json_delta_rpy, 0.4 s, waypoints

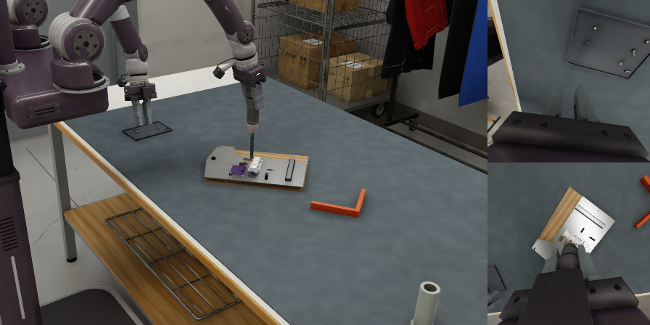R 573 -201 223, 26 -1 -97, -2 -100 1, 36. L 393 165 74, -8 -28 -96, 99 8 -11, 24. Base. Camera -430 -1482 845, 54 71 -45, 80 -59 2

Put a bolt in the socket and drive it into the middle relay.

{"right": {"position": {"x": -0.3, "y": -0.1, "z": 1.1}, "grip": 0.28}, "left": {"position": {"x": -2.2, "y": 22.3, "z": -0.4}, "rotation": {"roll": 3.5, "pitch": -4.2, "yaw": -27.7}}, "base": {"forward": 0.0, "left": -0.1, "turn_left": 0.0}}
